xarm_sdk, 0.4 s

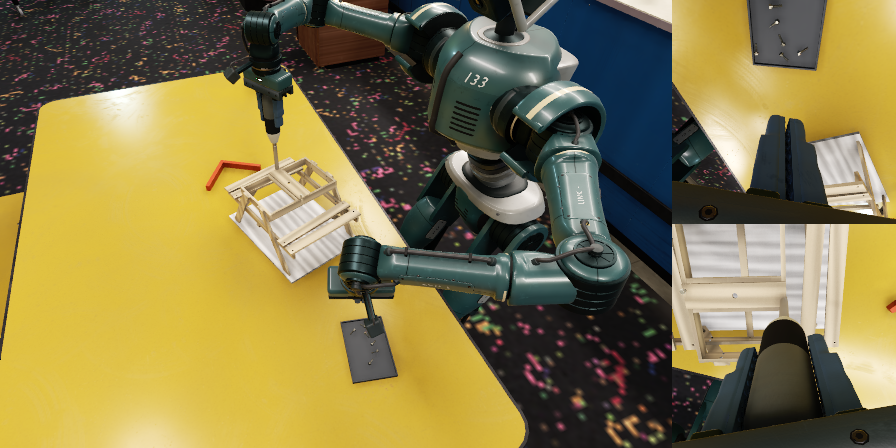R 467 -209 317, 1 0 -100, 50 -87 0, 36. L 437 257 190, -18 -33 -93, 92 -39 -4, 2. Base. Camera 667 712 885, -26 -66 -70, -93 37 0
right.set_servo_cartesian([466.6, -209.3, 316.7, -180.0, -0.5, 29.7])
right.set_gripper_position(275)
left.set_servo_cartesian([436.8, 257.4, 189.7, -177.2, 21.9, 68.0])
left.set_gripper_position(13)
base.move(0.0, 0.0, 0.0)

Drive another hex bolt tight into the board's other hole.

right.set_servo_cartesian([466.3, -210.2, 312.7, -180.2, -0.2, 29.6])
right.set_gripper_position(0)
left.set_servo_cartesian([432.3, 243.5, 265.4, -179.5, 33.9, 60.8])
left.set_gripper_position(0)
base.move(0.0, -0.1, 0.0)
